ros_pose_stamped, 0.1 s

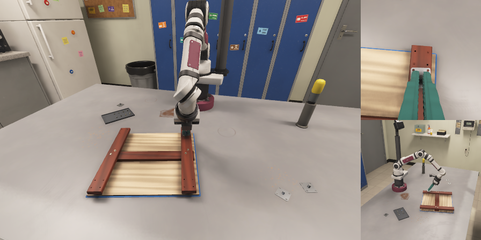R 355 20 59, -51 -15 -85, -28 96 0, 6. Camera 867 158 434, -81 -26 -52, -29 96 -2
pose: {position: {x: 0.3550, y: 0.0203, z: 0.0594}, orientation: {x: 0.136, y: -0.952, z: 0.039, w: 0.272}}
gripper: {position: 0.0057}

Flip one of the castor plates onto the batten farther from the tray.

pose: {position: {x: 0.3426, y: 0.0164, z: 0.0584}, orientation: {x: 0.128, y: -0.953, z: 0.036, w: 0.273}}
gripper: {position: 0.0000}
